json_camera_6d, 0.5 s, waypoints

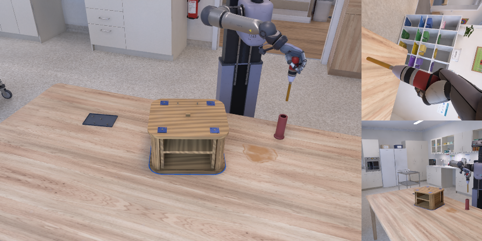R 461 -196 1306, 14 97 -21, 98 -11 17, 0, tips 15 43 99, 17 46 105, 5 39 101, -11 41 102. Base. Camera 912, 1 -83 -56
{"arm": {"position": [0.461, -0.196, 1.306], "rotation": [-0.142, 0.232, 0.962, 0.979, -0.109, 0.171], "gripper": 0.000, "thumb": [0.015, 0.043, 0.099], "index": [0.017, 0.046, 0.105], "middle": [0.005, 0.039, 0.101], "ring": [-0.011, 0.041, 0.102]}, "base": [0.000, 0.000, 0.000]}

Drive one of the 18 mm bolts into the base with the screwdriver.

{"arm": {"position": [0.273, -0.206, 1.285], "rotation": [0.068, 0.224, 0.972, 0.992, 0.087, -0.090], "gripper": 0.000, "thumb": [0.023, 0.069, 0.080], "index": [0.016, 0.021, 0.092], "middle": [0.004, 0.037, 0.099], "ring": [-0.011, 0.041, 0.102]}, "base": [0.000, 0.000, 0.000]}
